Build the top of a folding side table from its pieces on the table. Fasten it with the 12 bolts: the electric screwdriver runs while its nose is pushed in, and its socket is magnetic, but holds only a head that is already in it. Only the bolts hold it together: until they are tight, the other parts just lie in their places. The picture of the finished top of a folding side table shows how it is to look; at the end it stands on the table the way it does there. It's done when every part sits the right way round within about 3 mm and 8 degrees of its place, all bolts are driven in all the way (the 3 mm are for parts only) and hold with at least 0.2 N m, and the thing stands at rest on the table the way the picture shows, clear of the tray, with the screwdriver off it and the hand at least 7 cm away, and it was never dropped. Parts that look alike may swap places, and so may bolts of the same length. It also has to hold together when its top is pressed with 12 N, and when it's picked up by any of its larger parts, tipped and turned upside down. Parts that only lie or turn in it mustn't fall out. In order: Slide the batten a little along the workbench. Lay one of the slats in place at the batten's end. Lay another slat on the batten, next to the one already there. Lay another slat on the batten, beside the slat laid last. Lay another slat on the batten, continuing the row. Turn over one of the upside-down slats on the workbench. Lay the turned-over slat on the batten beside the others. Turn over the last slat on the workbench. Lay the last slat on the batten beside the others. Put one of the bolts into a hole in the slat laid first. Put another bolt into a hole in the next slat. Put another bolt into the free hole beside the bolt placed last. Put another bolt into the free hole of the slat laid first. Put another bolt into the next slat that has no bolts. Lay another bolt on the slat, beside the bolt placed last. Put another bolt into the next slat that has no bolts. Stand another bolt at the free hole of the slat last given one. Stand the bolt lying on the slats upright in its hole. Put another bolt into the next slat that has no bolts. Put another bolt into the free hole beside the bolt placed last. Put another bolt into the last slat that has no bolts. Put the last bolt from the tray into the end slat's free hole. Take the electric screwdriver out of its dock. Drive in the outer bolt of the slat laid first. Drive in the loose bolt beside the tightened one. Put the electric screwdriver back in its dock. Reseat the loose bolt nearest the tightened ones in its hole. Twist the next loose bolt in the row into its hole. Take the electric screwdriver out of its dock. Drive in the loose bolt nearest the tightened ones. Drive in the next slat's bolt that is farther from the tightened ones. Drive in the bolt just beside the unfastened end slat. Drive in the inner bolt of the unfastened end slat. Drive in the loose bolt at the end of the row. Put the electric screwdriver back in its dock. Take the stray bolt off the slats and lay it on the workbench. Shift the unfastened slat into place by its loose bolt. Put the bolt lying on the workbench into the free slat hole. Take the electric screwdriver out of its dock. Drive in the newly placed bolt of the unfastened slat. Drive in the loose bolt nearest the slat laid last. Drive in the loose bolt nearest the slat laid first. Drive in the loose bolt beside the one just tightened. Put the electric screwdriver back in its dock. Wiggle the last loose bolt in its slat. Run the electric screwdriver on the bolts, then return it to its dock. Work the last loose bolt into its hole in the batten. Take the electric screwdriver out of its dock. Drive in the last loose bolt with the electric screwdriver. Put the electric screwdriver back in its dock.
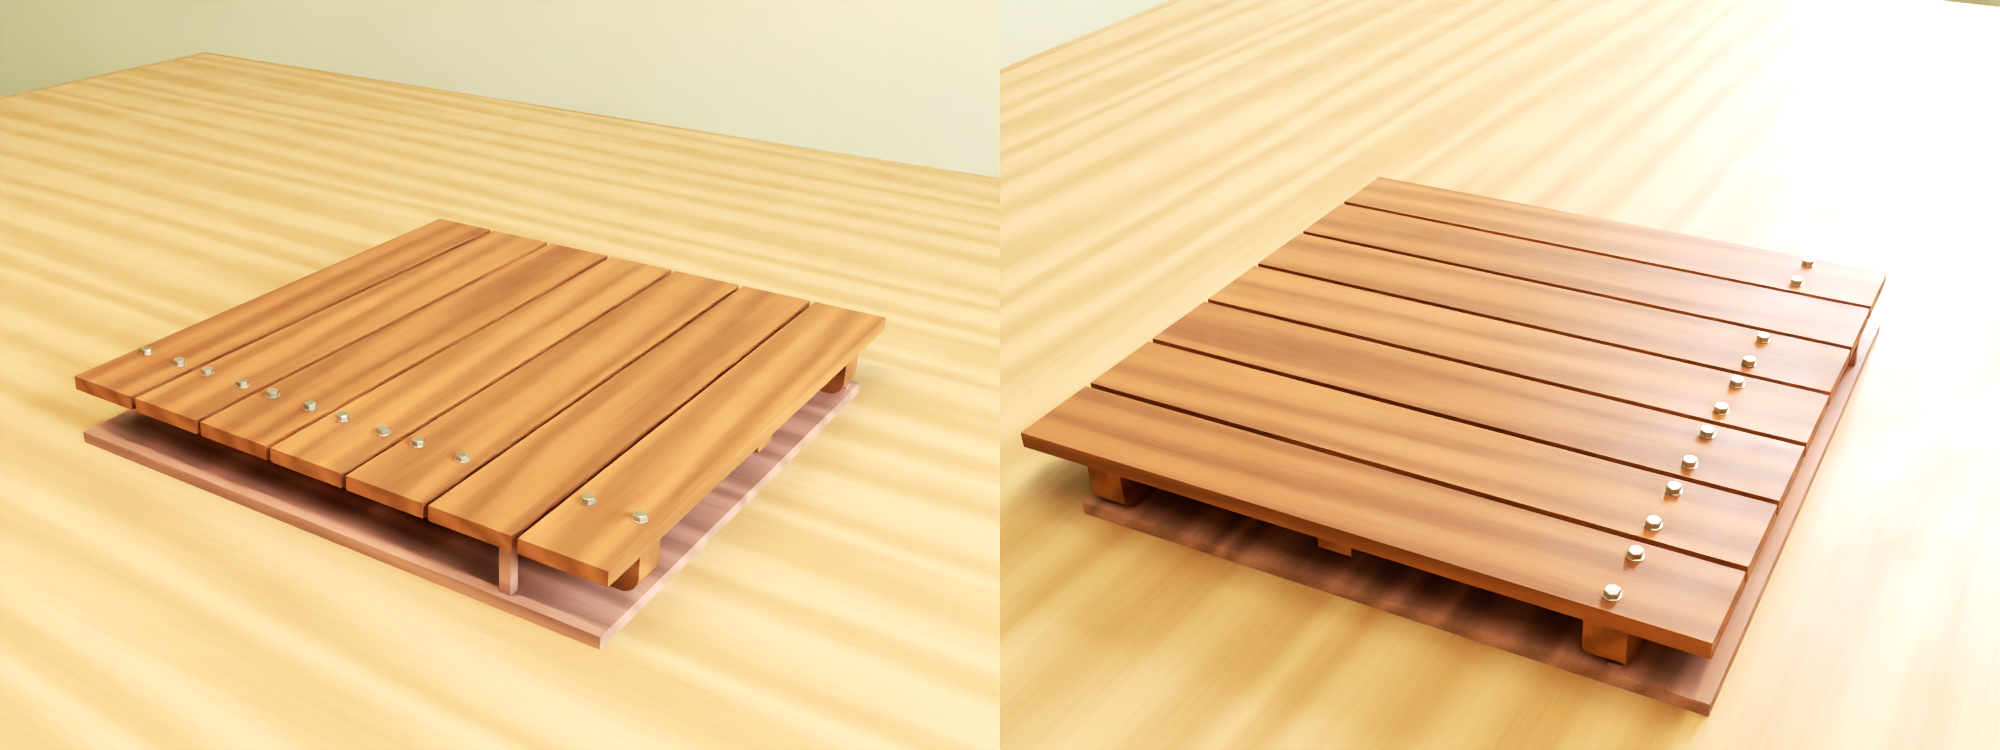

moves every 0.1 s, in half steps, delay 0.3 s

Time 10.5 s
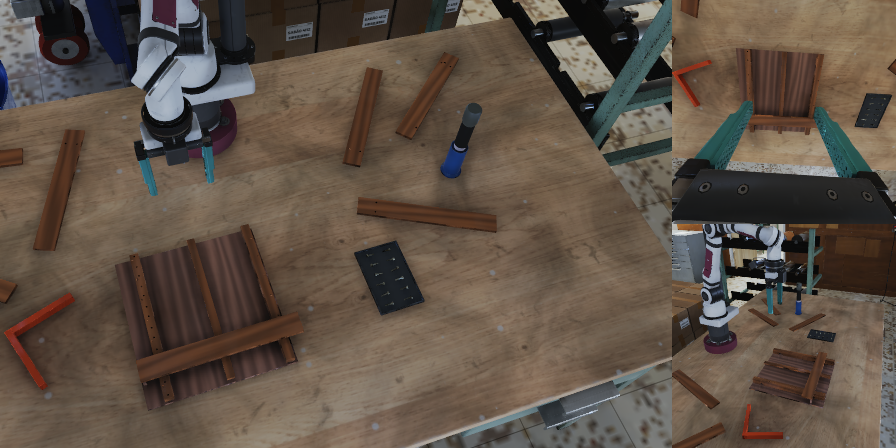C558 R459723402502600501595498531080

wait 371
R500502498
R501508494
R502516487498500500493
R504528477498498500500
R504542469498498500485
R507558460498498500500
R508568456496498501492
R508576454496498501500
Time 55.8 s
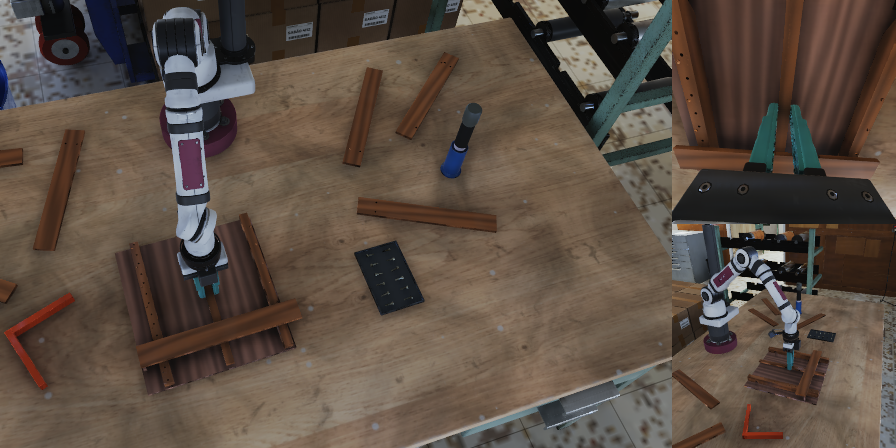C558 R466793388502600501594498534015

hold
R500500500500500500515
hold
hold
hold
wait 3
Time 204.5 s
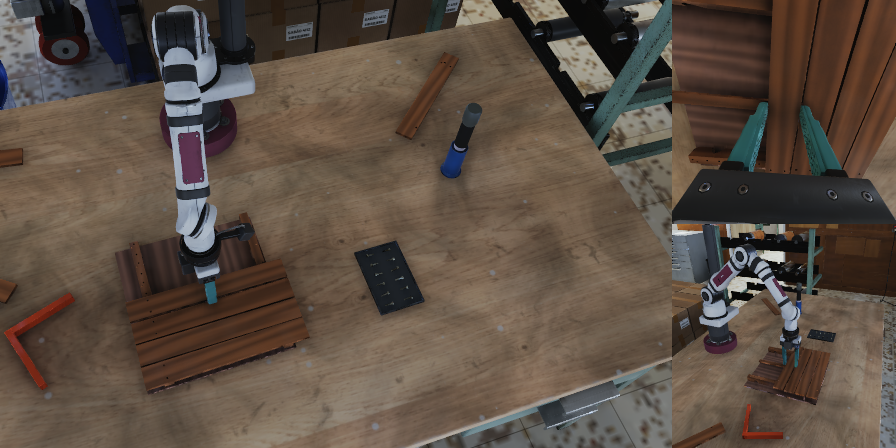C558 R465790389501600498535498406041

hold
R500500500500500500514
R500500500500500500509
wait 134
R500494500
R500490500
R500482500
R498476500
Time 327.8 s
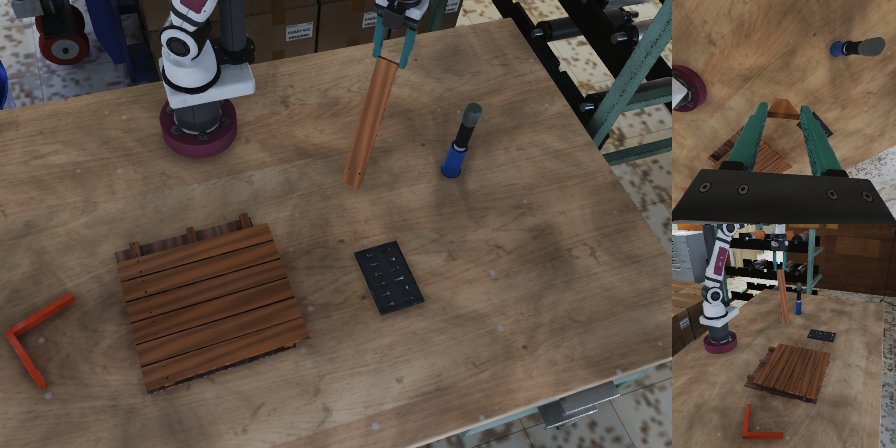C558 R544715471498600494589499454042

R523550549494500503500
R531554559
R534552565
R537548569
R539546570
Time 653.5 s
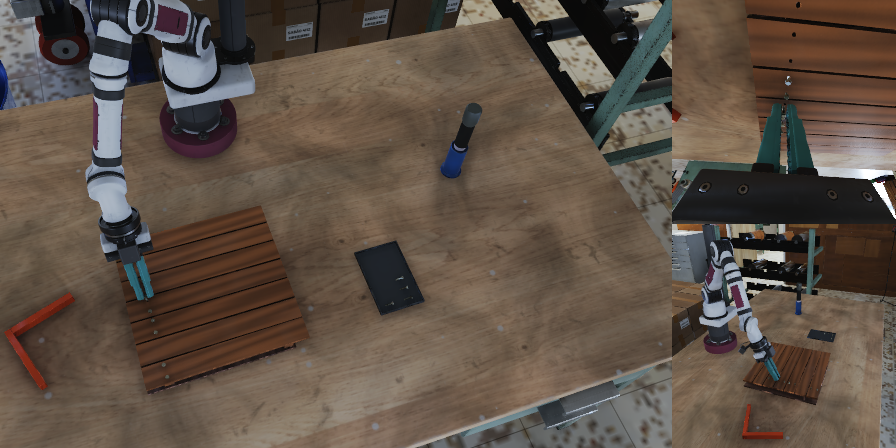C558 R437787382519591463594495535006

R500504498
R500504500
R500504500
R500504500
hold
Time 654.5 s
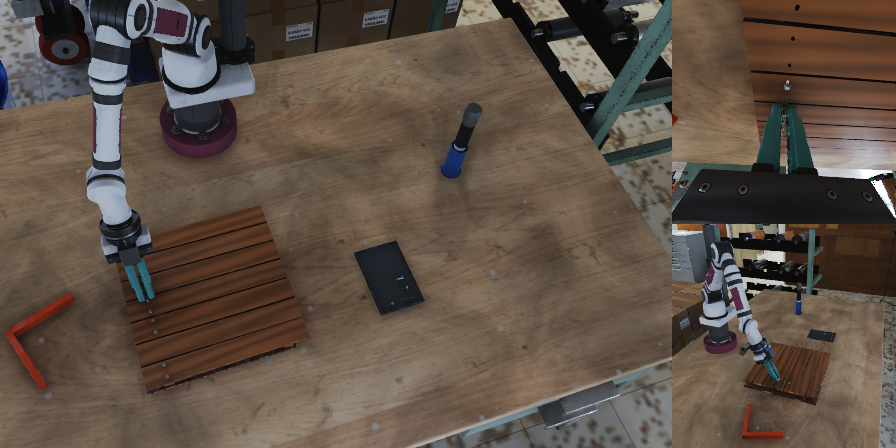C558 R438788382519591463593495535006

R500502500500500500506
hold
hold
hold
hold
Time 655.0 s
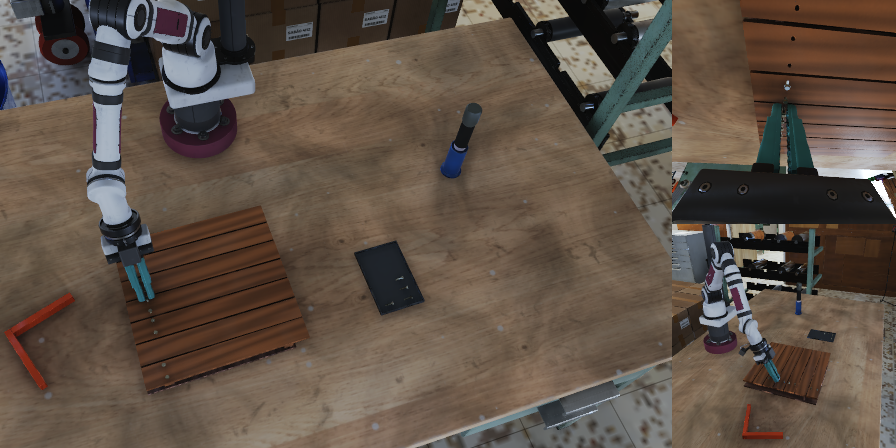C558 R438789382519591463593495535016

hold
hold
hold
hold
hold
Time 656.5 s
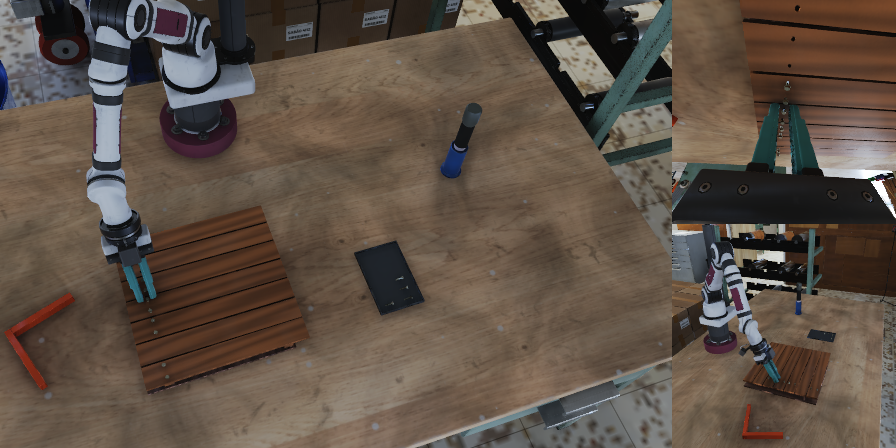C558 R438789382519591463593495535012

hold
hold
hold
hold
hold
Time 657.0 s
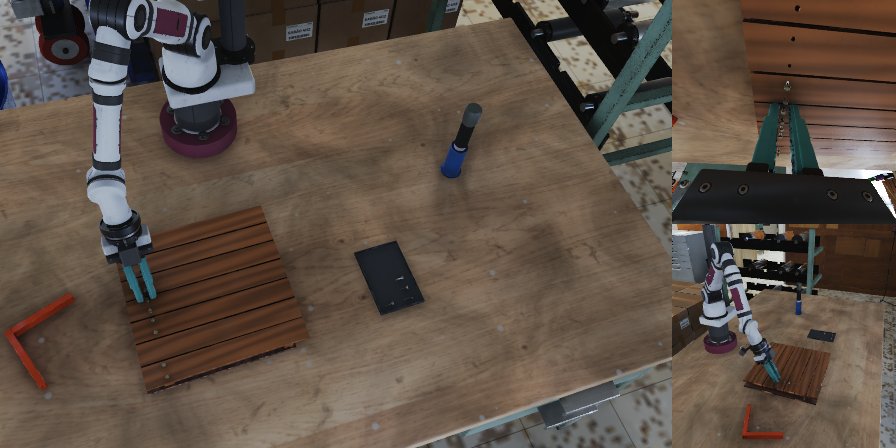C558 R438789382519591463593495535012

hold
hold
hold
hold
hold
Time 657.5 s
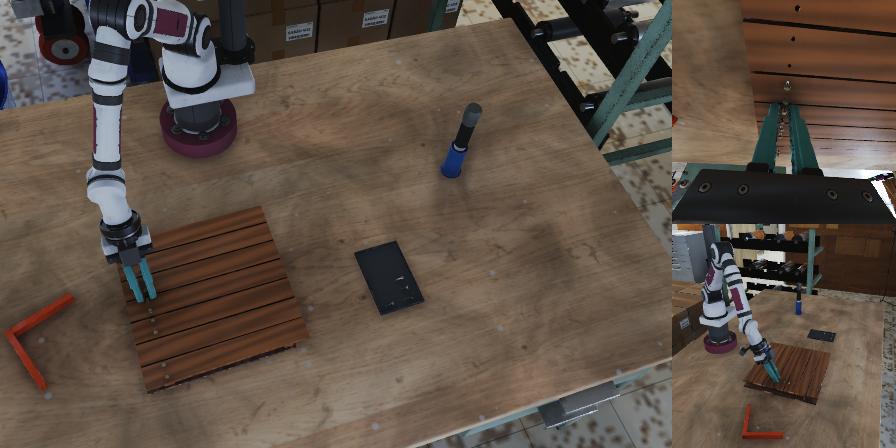C558 R438789382519591463593495535012

hold
hold
hold
hold
hold
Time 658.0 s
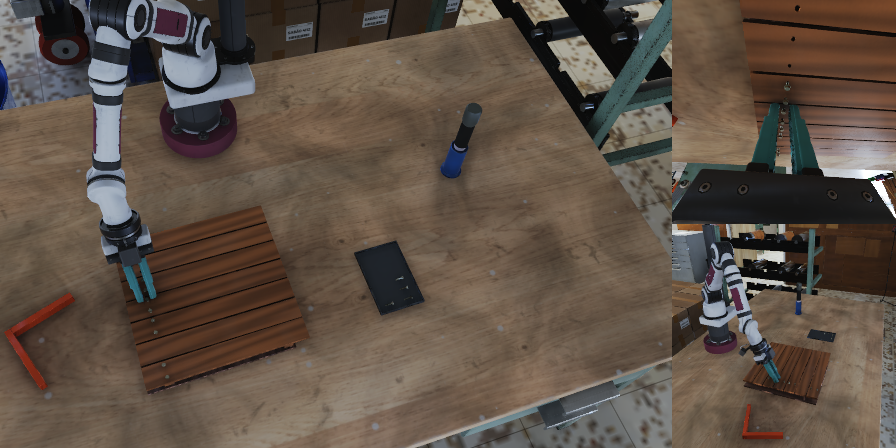C558 R438789382519591463593495535012

hold
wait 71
R500498500
R500494500
R502490498
R511484492500496500500
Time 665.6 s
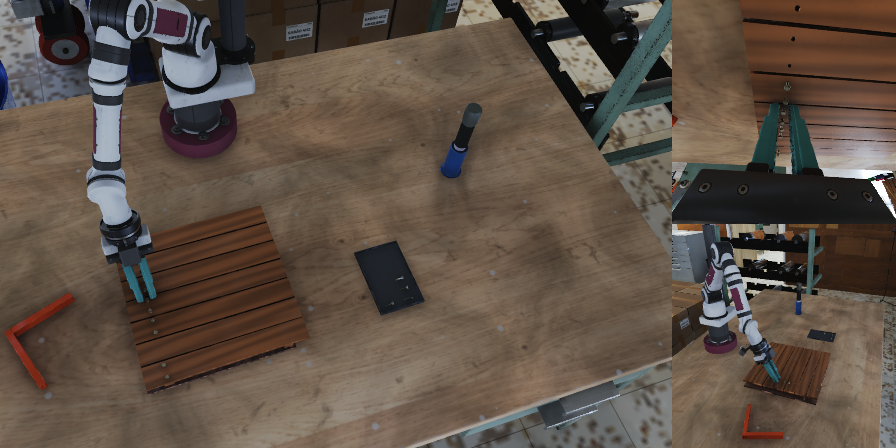C558 R438789382519591463593495535012

R524480486498490498500
R538478477498484498500
R555478468498478498505
R572480461498472498500
R588486460496468499503
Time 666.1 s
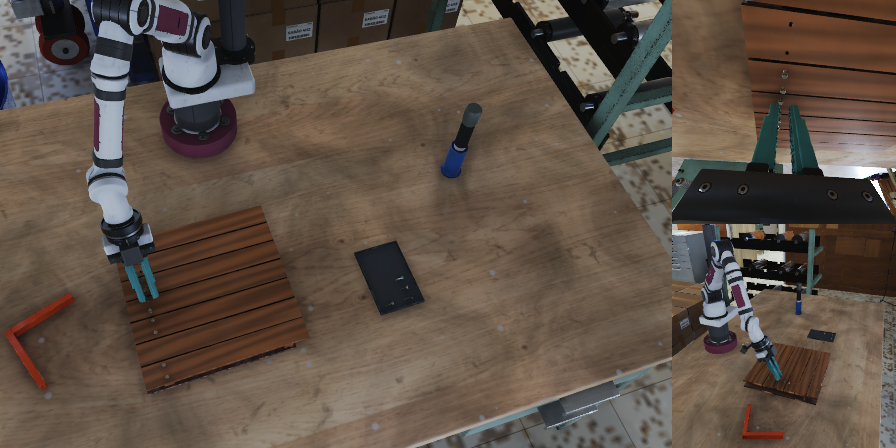C558 R441785380521590463592495540012

R599490464495464497500
R604492467497462496500
R607494473498462498500
R608496480498464498500
R609496486498464498500
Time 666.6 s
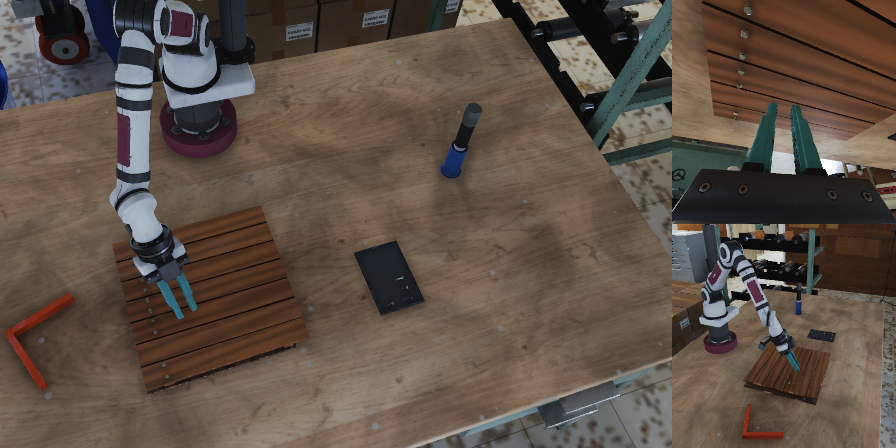C558 R464781371532590469576495564015

R611498494498462498504
R610498502498462500500
R609500509498464502505
R608504515500464502500
R607508521500464502500
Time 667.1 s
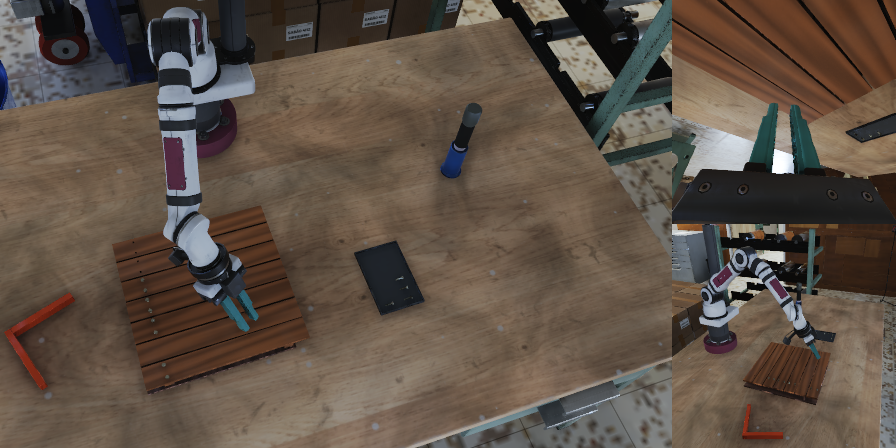C558 R493780368540590481550497587018

R605510528501464504500
R604510534501464504500
R603512540501464504505
R600512545499466506500
R594514550499466506497
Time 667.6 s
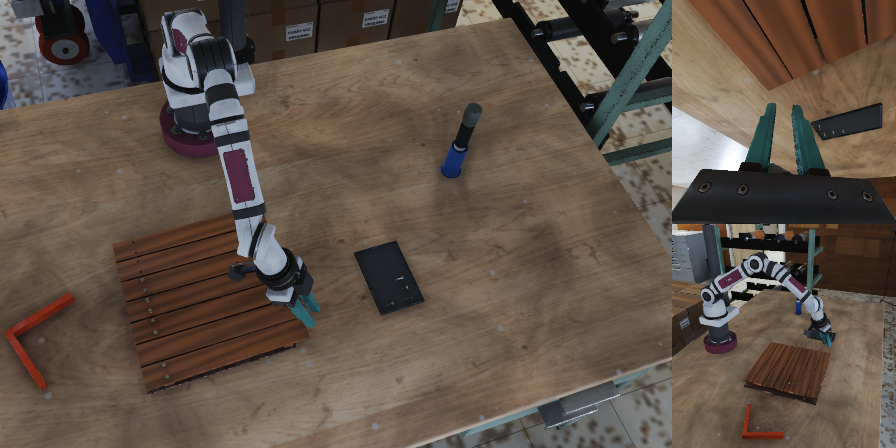C558 R522782374539592495519497598020

R589518555499466508500
R586520560499468508500
R580520561499470508500
R569522557497474509500
R556524551497478507500
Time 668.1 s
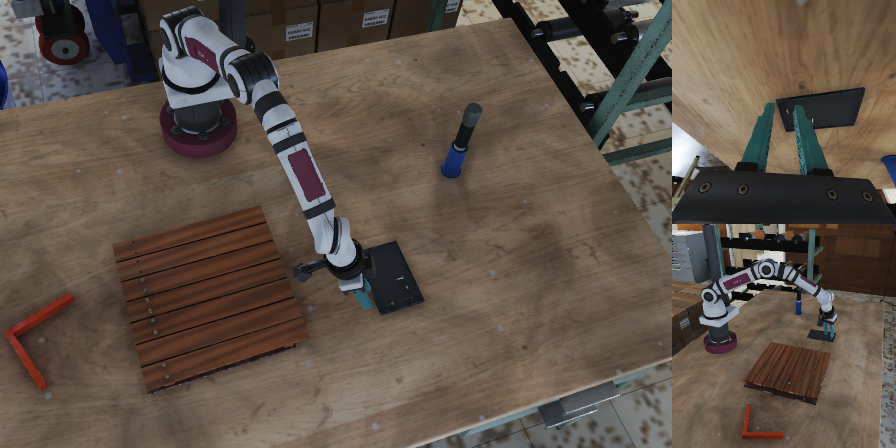C558 R547785388532595506487498599022

R542524539499482504500
R529522527498488502500
R517516515500494502500
R507510507
R503506504
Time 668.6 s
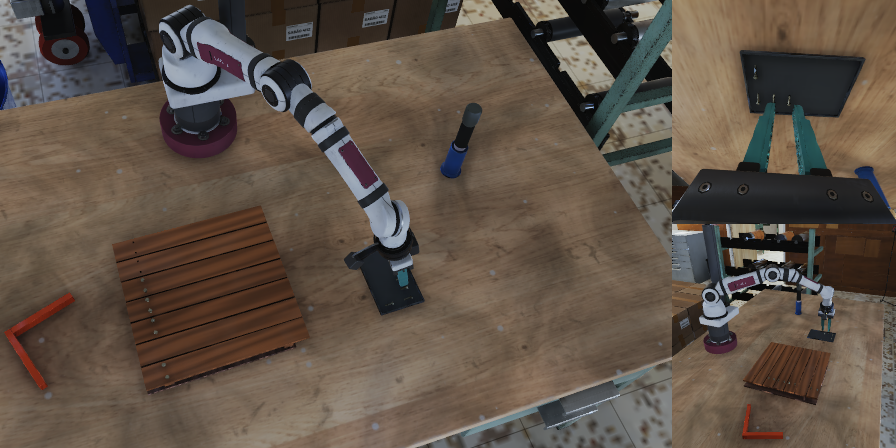C558 R562792401523597510467498594022

hold
hold
hold
hold
hold
hold
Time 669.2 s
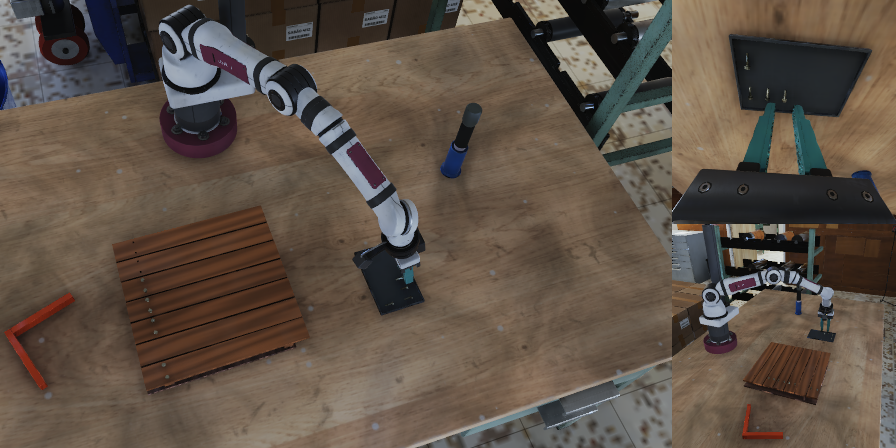C558 R564794403522597511465498594022

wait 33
R500500500500500500494
R500502500
R500506500500502500490
R500510500500504500500
R500512500500504500500
R500512500
R500512498
R500508498
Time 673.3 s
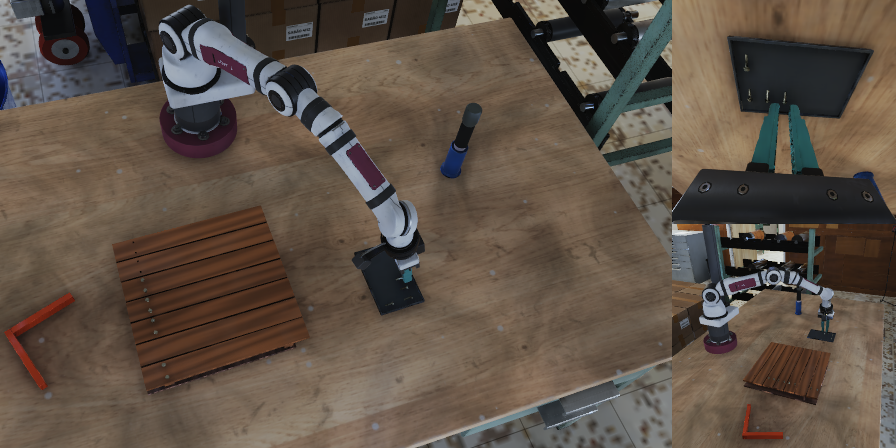C558 R564795403522597510467497594012

R500506500
hold
hold
R500500500500500500488
hold
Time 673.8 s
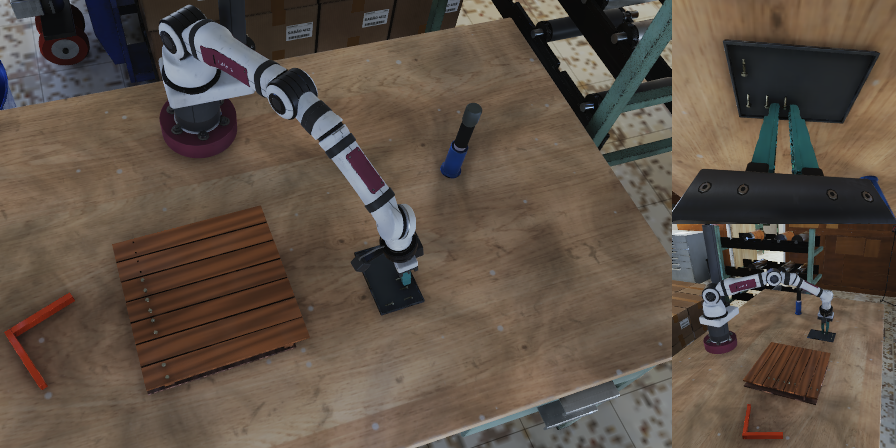C558 R564798403522597510467498595012

hold
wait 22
R500498500
R498494500500498500500
R497488505500492500500
R496486509500484500500
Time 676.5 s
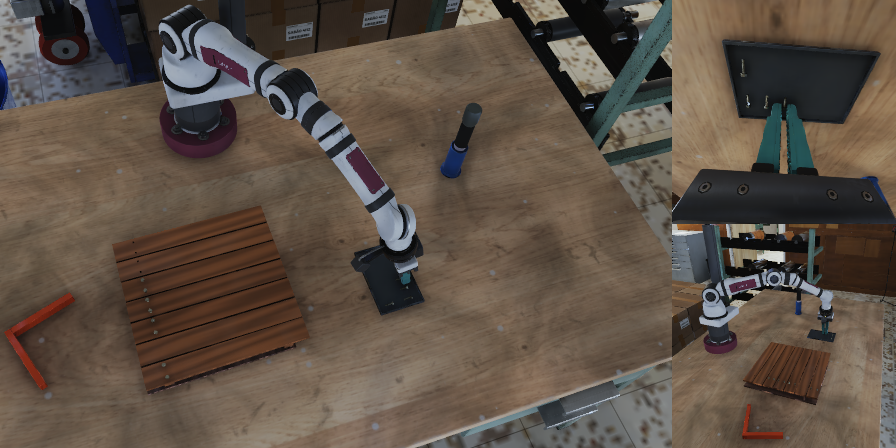C558 R564798403522597510467498595006

R492484514500474500500
R489486516500466500500
R485490521500456502500
R482494526500448502500
R481496528500444500500
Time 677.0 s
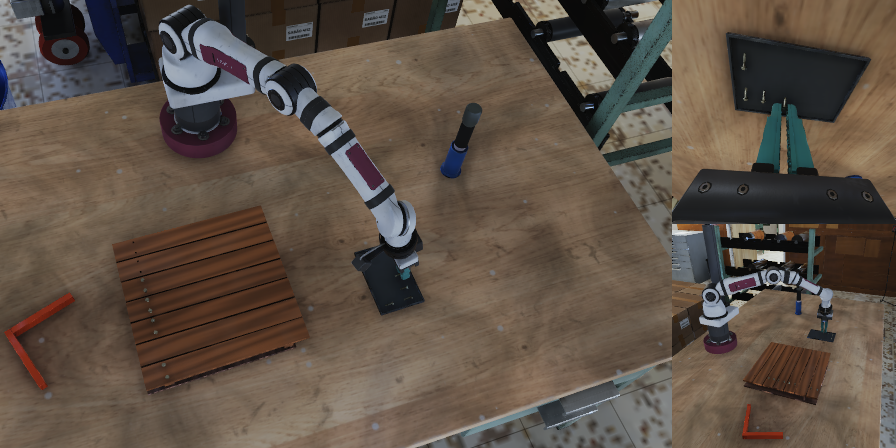C558 R562794405521597513454498589006

R481498528500444500500
R481502528502444500500
R480506524502446502500
R482510522500454502500
R485512517500462500500
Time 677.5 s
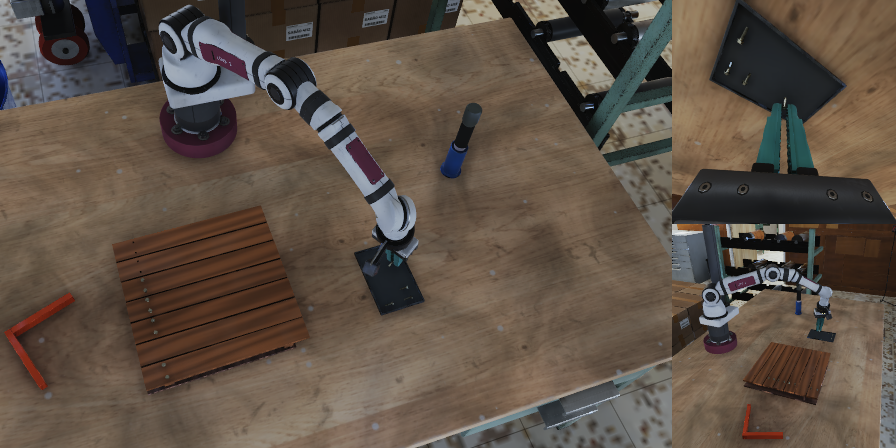C558 R557793412512597521417499556006

R490512512500472500500
R494514509500482500500
R495512505500490500500
R498508500
R500506500
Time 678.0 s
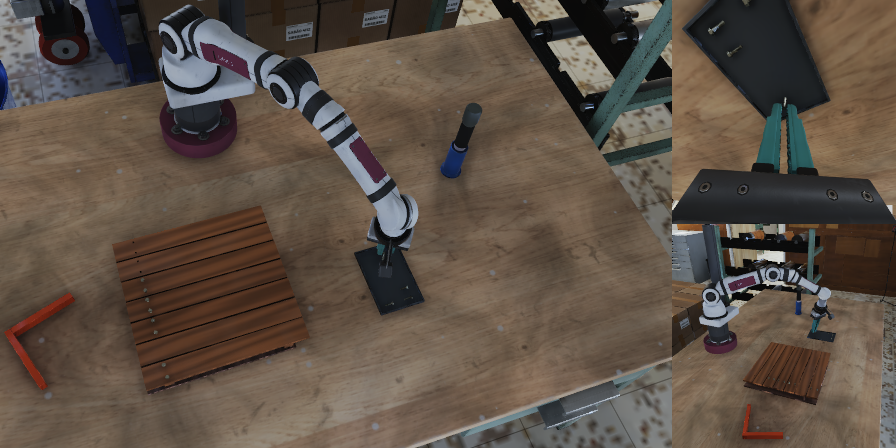C558 R553796417504597524403498523006

hold
hold
hold
hold
hold
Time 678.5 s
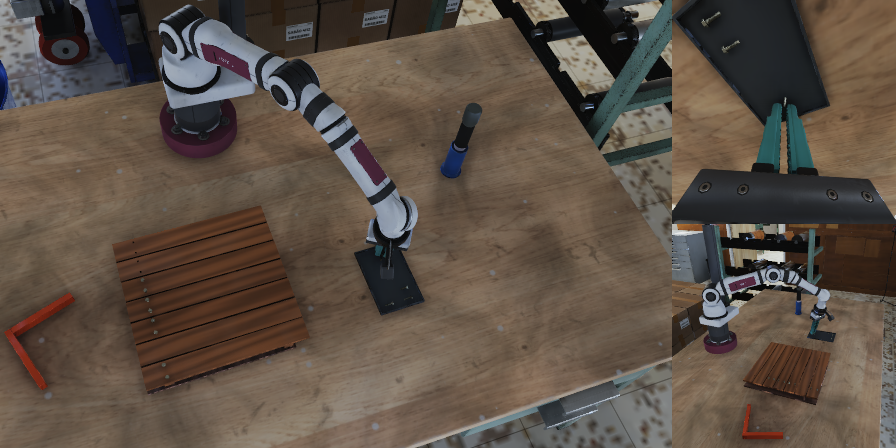C558 R553798418503597524402498520006

hold
R500500500500500500514
R500500500500500500504
hold
hold
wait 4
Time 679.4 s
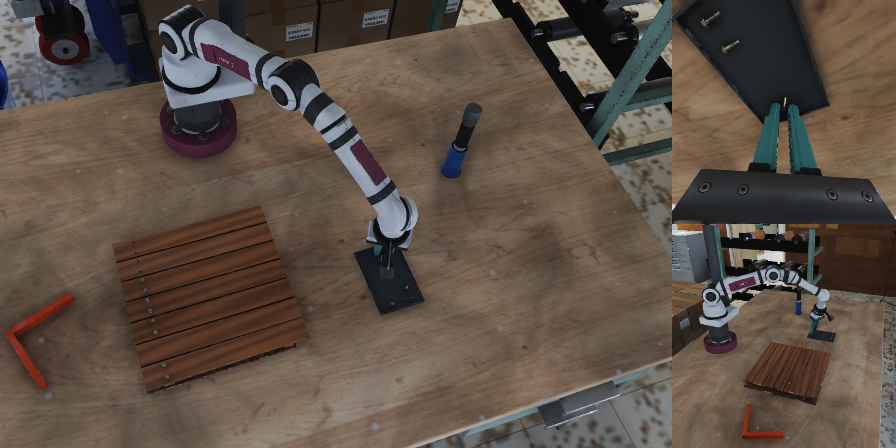C558 R553798418503597524402498520010

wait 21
R500498500
R500494500
R500490500500500502500
R496488501497502505500
R488488502494502511505
R479490506489504520500
R471494507481506528500
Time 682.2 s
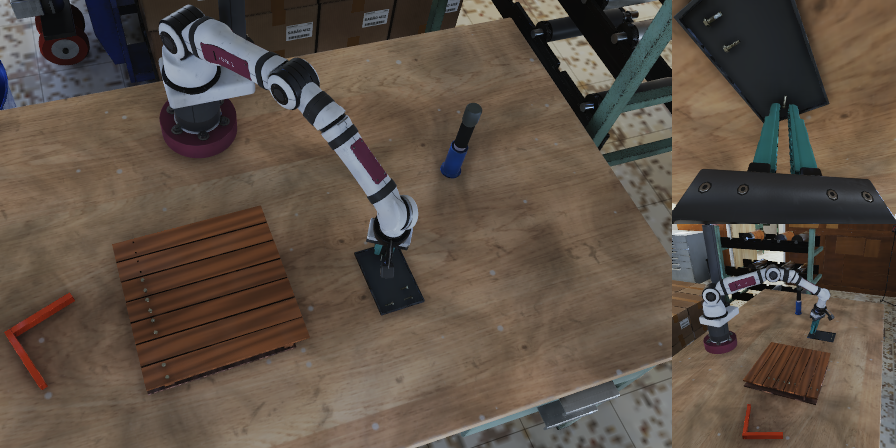C558 R552796417502597524402497520010

R465498506473506533500
R464498501466506535500
R464496494457506534500
R470494491453504533504
R479492487450500527500
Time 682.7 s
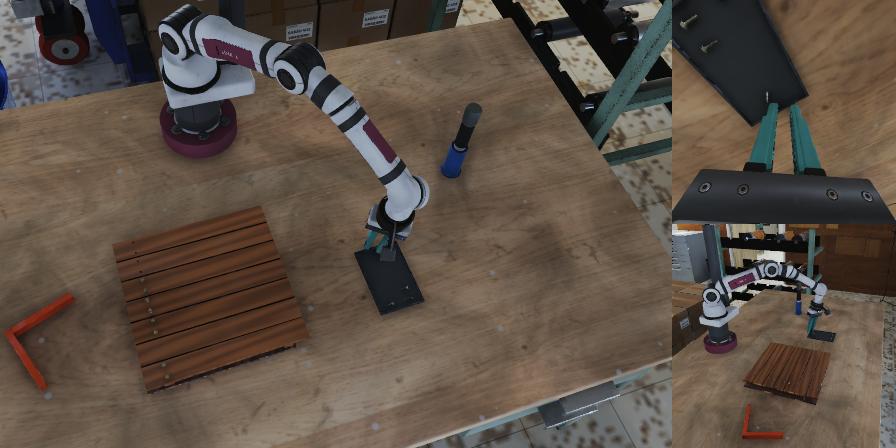C558 R545795419481598507406480527015

R489490486447496522506
R499486486444492516500
R510486490445488510500
R523488494446484504500
R535492500449480497500
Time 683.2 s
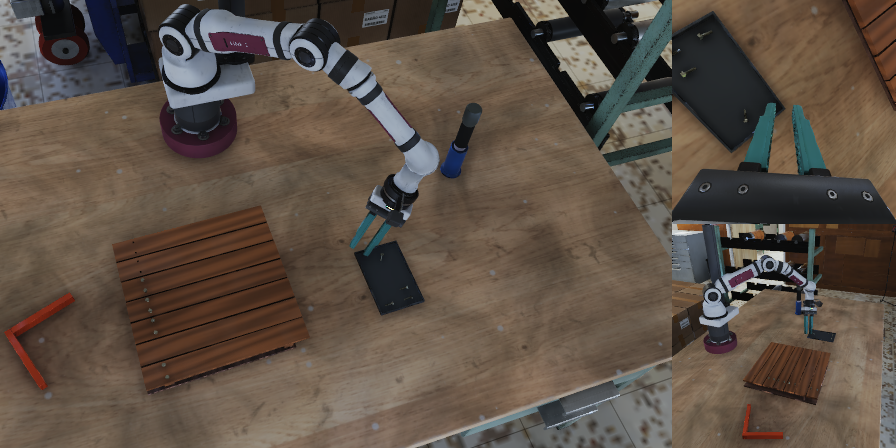C558 R539793415460584465412474539021

R542498507458478493500
R543504511468478492500
R534508510476482492500
R524512508484486493500
R513512506
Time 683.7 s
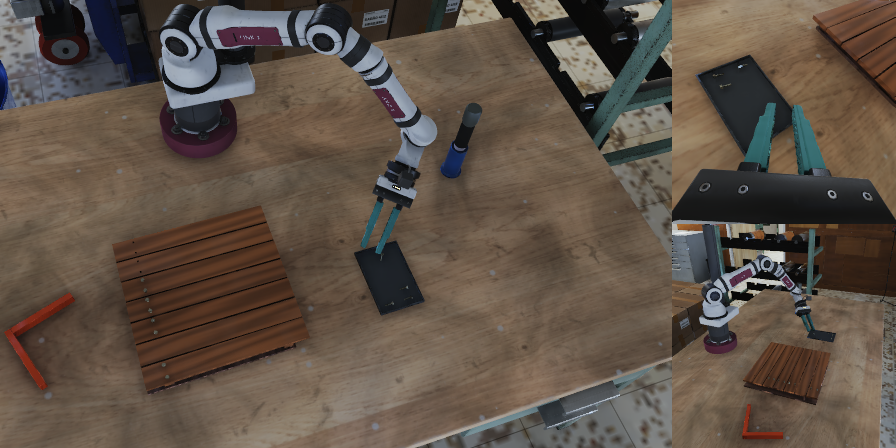C558 R548791415472558424405494530021

R505508503498496498500
hold
hold
hold
hold
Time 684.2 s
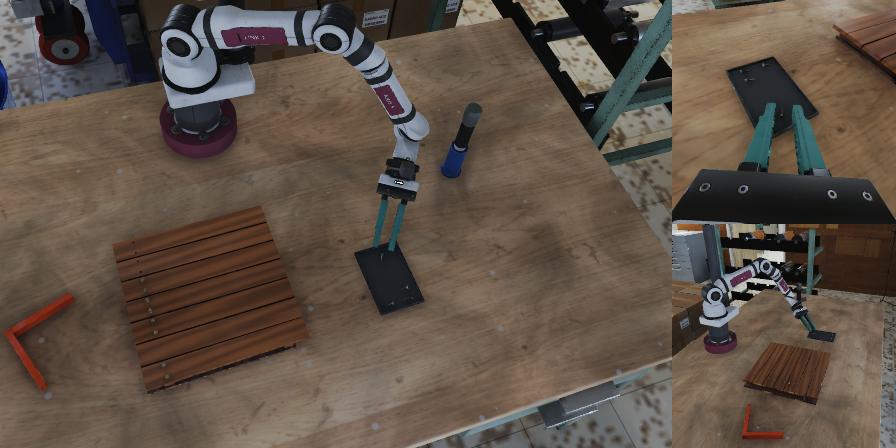C558 R552793416479553418403499524021

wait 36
R500500498500500500495
R501504494
R501506492500500500491
R501510492
R501512492
R501512494
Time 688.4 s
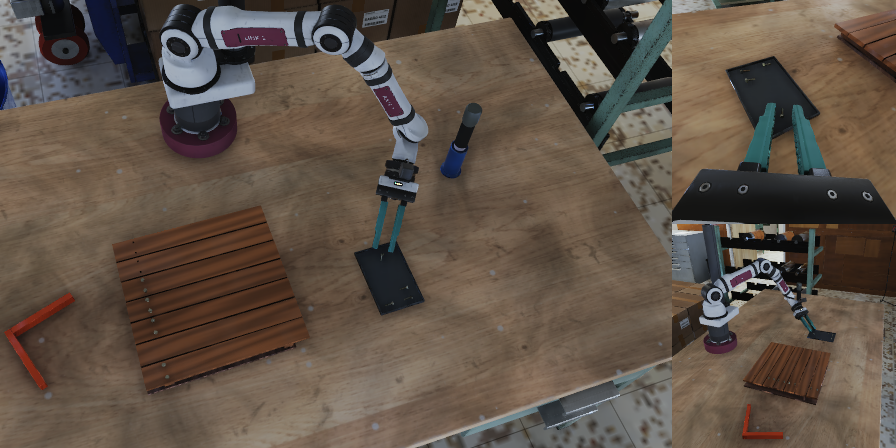C558 R552794415479553418403499524012

R500510498
R500508500
hold
hold
R500500500500500500488
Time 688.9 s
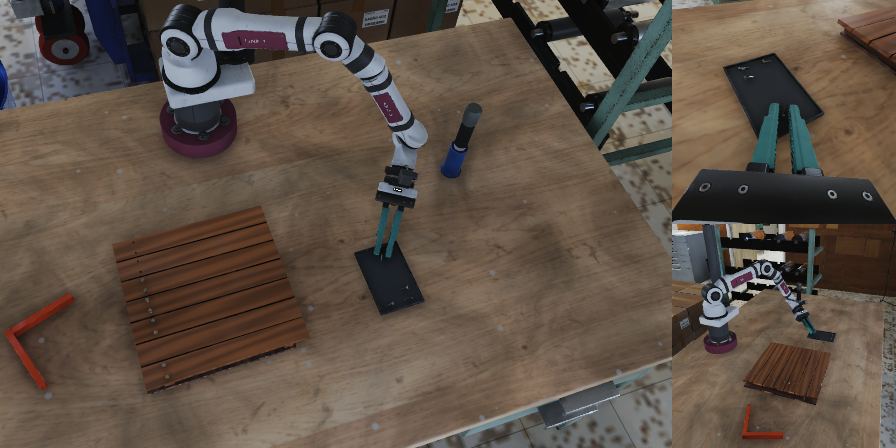C558 R552797414479553418403499524012

hold
hold
hold
hold
hold
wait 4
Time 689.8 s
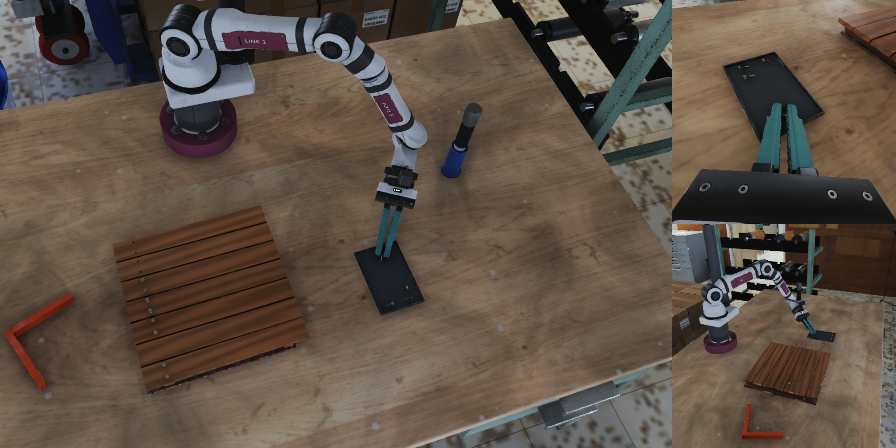C558 R552797414479553418403499524006

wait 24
R500498500
R500494500
R495486497500502500500
R488482492502506502500
R474478482507510503500
R460474473509516503500
R441476464513522502500
R423480459516526501500
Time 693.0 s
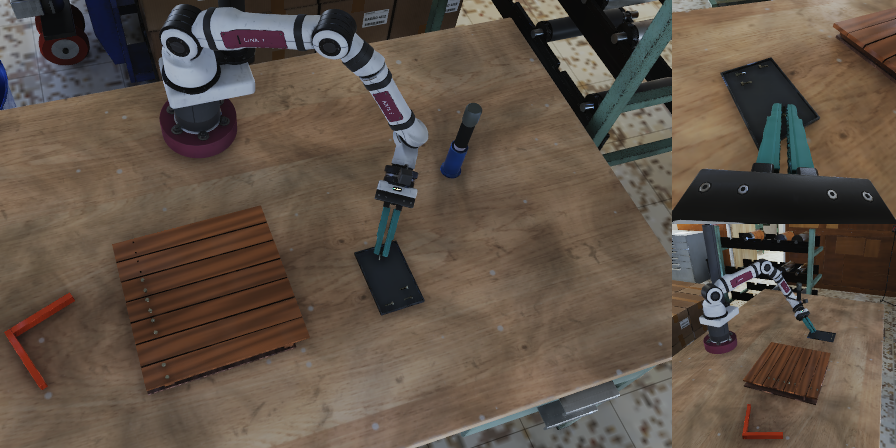C558 R549793412476555420404498528006

R413482457518530501500
R407484460520532500500
R404484463524534498500
R401486469526534495500
R398488476525534493500
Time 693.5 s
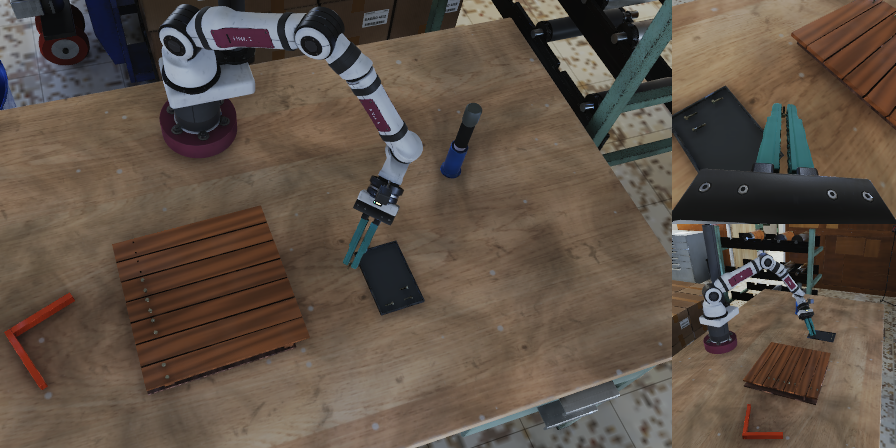C558 R529788401458566438413491549006

R397488480525534491500
R398488486526534487500
R399488494526534485500
R398490500527536481500
R399492504526536477500
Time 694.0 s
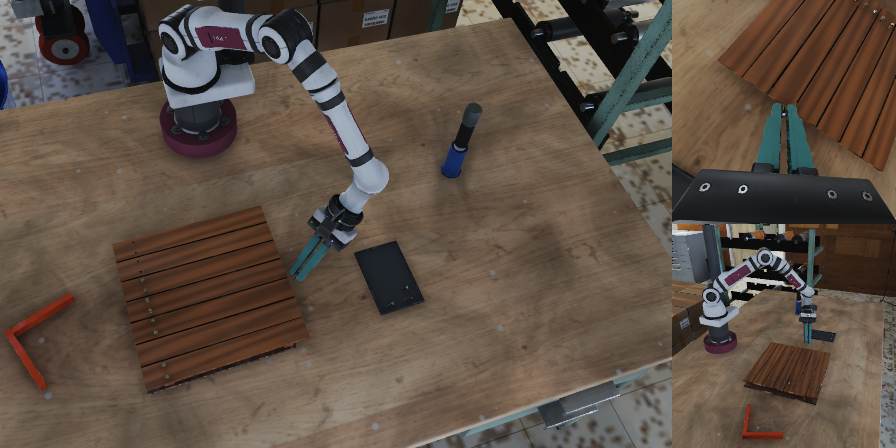C558 R502784395451582470431484570006

R404494507524536473500
R408494509521536470500
R411494512518538466500
R417496513514536465500
R423498512510536466500
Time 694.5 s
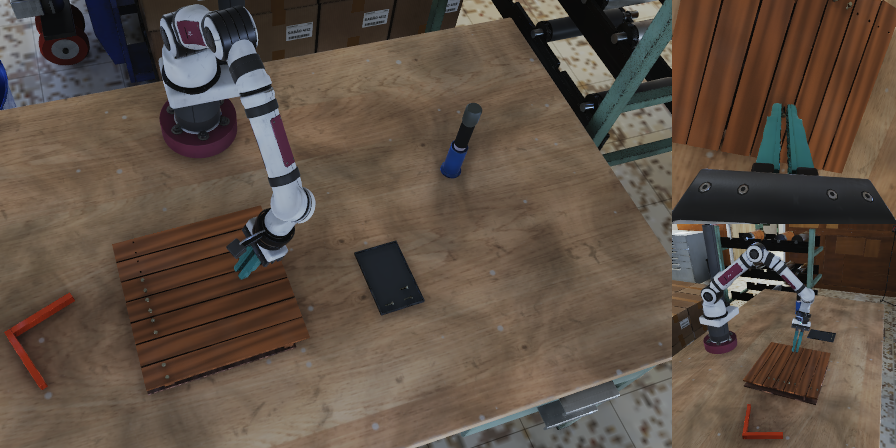C558 R476782395468595505452479585006

R425498512506538464500
R426500509501538463500
R426500507498538464500
R425500503494538467500
R427502501488538470500
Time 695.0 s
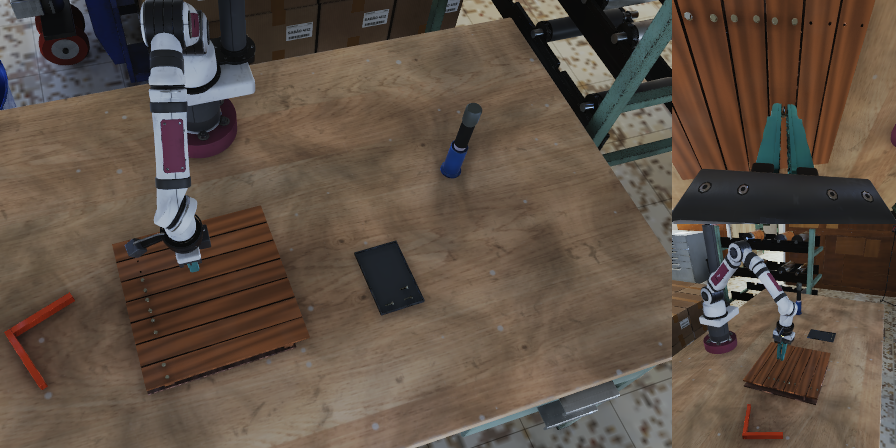C558 R455781398508598517478485596006

R433506500487534476500
R439512501489530482500
R453516498490522488500
R467516500493516493500
R482516501495510497500
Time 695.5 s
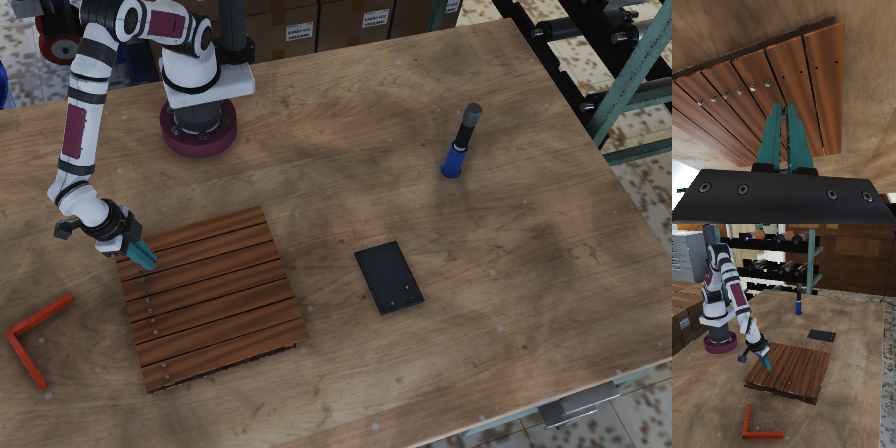C558 R436782397538593501509496600006

R494514499
R498510498
hold
hold
hold
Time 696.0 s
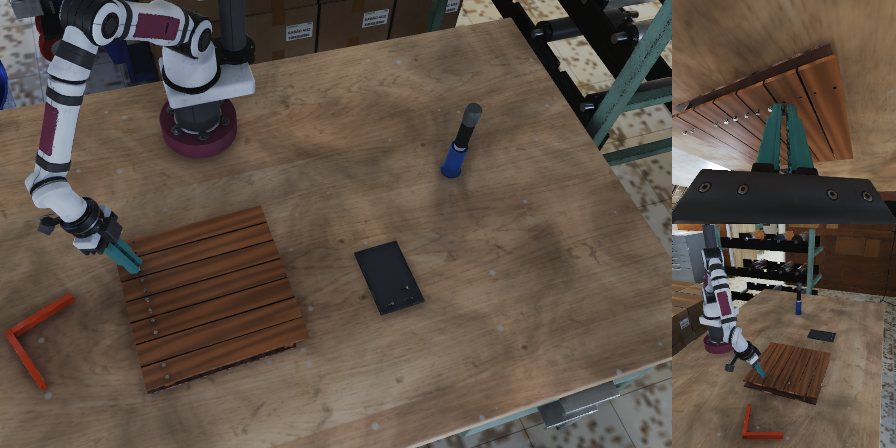C558 R432786397541591494517499599006

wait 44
R498504500
R498506500
R498506500
R500504500
R502504500
R502504500
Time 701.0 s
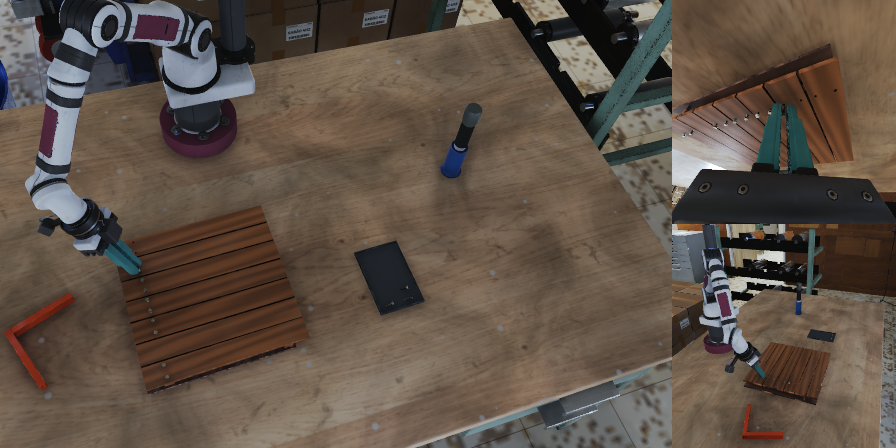C558 R431787397541591494516499599006

R500504500
hold
R500504500
R500504500
hold
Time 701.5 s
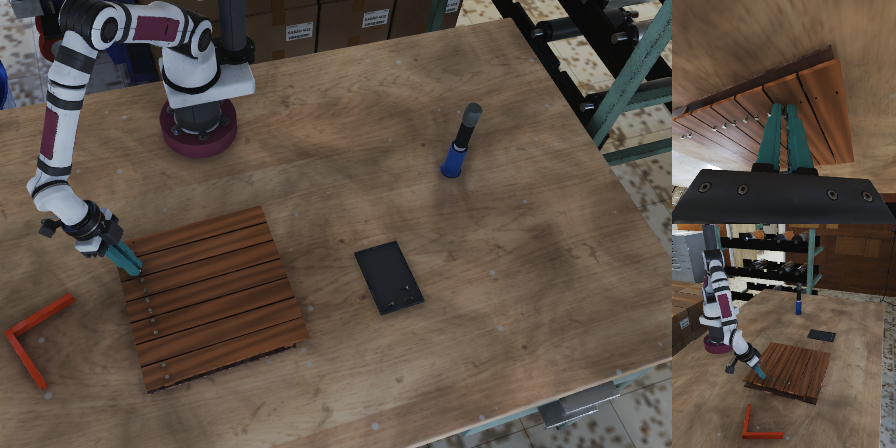C558 R432788397541591494517499599006

hold
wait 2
R500500500500500500514
R500500500500500500506
R500502500
hold
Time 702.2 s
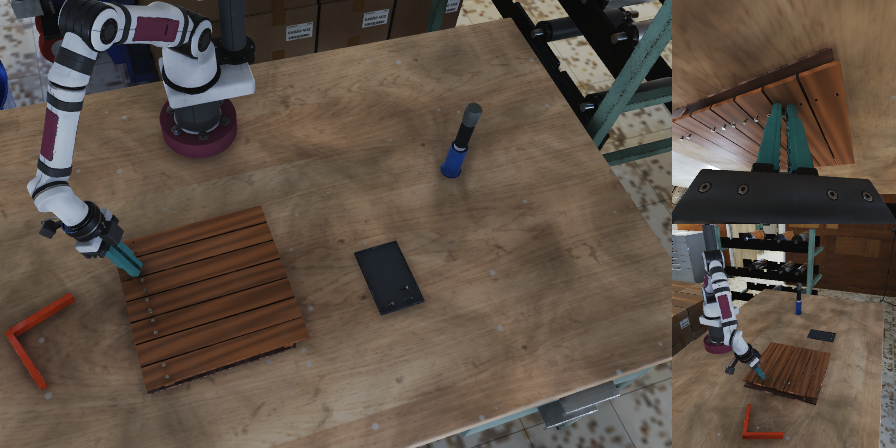C558 R432788397541591494517499599010

hold
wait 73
R500498500
R500494500
R502490498
R507486493500498500500
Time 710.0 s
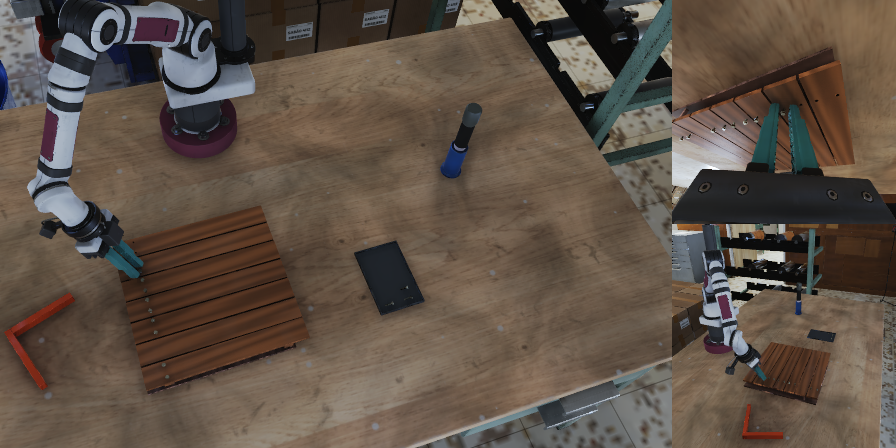C558 R432789397541591494517499599012

R513484483500496500504
R527482471500494502500
R540482462500494502500
R556486451500492502500
R571492442501490504500
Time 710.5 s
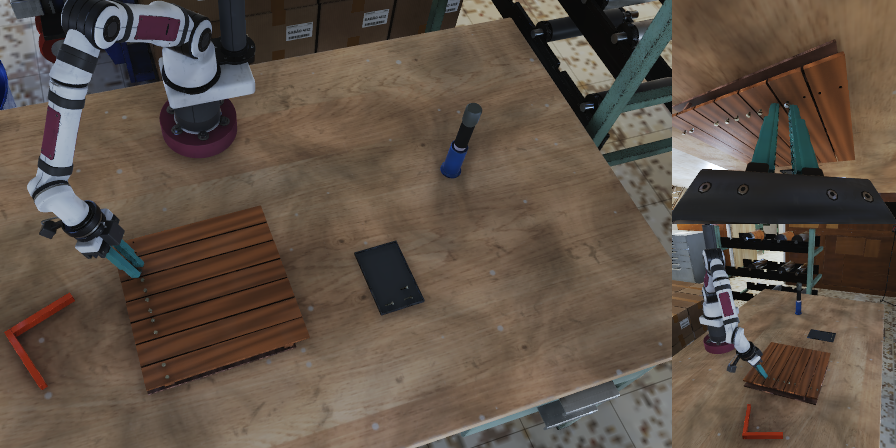C558 R434785395541591495515499599013

R581496441501488504500
R588496446500488502500
R593498451498490502500
R598500456498490502505
R603500463498490502500
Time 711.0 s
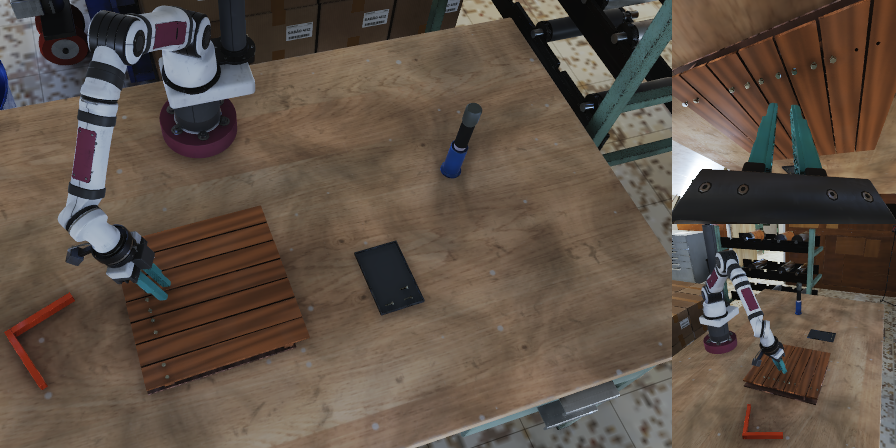C558 R452783381537593500505498600016

R604498471498492502503
R606500477498492502500
R605504483498492502500
R606504491498492502500
R607504497498492502500
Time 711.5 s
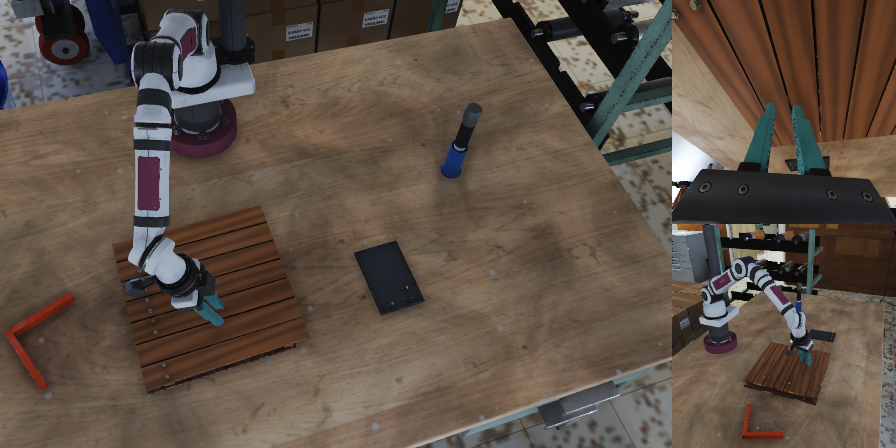C558 R479782372533594504496497600019

R608504503498492502500
R607506509500492500503
R606506513500492500500
R605508520498494502500
R604508526498494502500
